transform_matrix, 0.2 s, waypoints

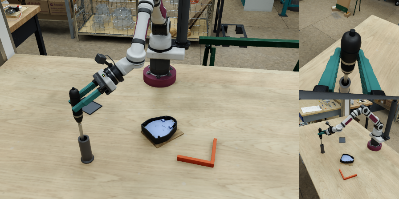R 581 -209 254, 53 -72 -45, -81 -59 -1, 31. Camera 1242 121 795, -79 -11 -60, -14 99 0
matrix: 0.259 -0.811 0.525 0.581 -0.370 -0.586 -0.721 -0.209 0.892 -0.008 -0.452 0.254; gripper: 0.031

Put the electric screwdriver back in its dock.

matrix: 0.259 -0.810 0.525 0.581 -0.370 -0.586 -0.721 -0.208 0.892 -0.007 -0.451 0.227; gripper: 0.000
